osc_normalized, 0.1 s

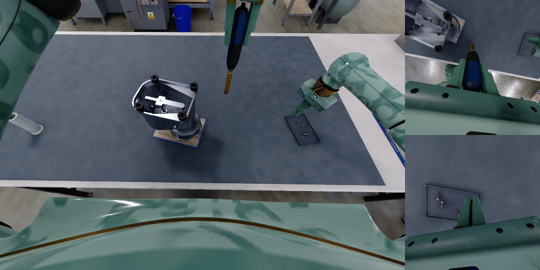R 513 -375 842, -2 16 -99, 81 58 8, 3. L 460 -64 1164, 0 0 -100, 0 -100 0, 28. Base. Head 1 62. Camera 131 1 1353, 46 1 -89, 2 -100 0

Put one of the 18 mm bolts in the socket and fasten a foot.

[-0.008, 0.057, 0.051, 0.072, 0.069, -0.222, 0.99, 0.000, 0.000, 0.000, 0.000, 0.000, 0.000, 0.68, 0.000, 0.000, 0.000, 0.000, 0.000]
